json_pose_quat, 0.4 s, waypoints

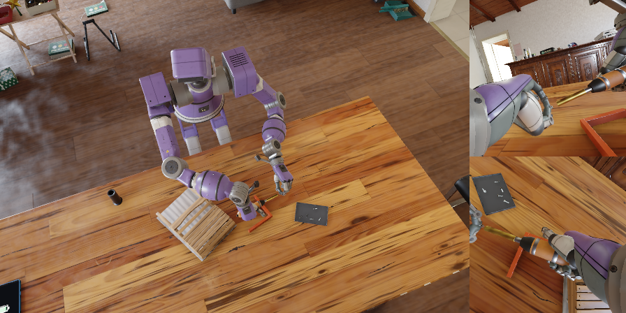R 540 33 844, -55 7 -83, 84 8 -54, 0, tips 63 97 79, 21 35 82, 6 27 64, -11 28 57. L 537 199 847, 59 -27 -76, -80 -31 -52, 0, tips 18 -40 107, 20 -52 108, 7 -45 62, -10 -43 56. Base. Camera 1222 -160 2397, -52 12 -84, 34 94 -7
{"right": {"position": [0.540, 0.033, 0.844], "rotation": [0.233, -0.656, -0.698, 0.170], "gripper": 0.000, "thumb": [0.063, 0.097, 0.079], "index": [0.021, 0.035, 0.082], "middle": [0.006, 0.027, 0.064], "ring": [-0.011, 0.028, 0.057]}, "left": {"position": [0.537, 0.199, 0.847], "rotation": [0.085, -0.735, 0.581, -0.337], "gripper": 0.000, "thumb": [0.018, -0.040, 0.107], "index": [0.020, -0.052, 0.108], "middle": [0.007, -0.045, 0.062], "ring": [-0.010, -0.043, 0.056]}, "base": [0.000, 0.000, 0.000]}

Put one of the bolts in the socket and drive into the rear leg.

{"right": {"position": [0.540, 0.033, 0.846], "rotation": [0.233, -0.656, -0.698, 0.169], "thumb": [0.063, 0.096, 0.080], "index": [0.021, 0.035, 0.074], "middle": [0.006, 0.030, 0.059], "ring": [-0.012, 0.031, 0.052]}, "left": {"position": [0.537, 0.196, 0.849], "thumb": [0.019, -0.049, 0.101], "index": [0.021, -0.041, 0.099]}}
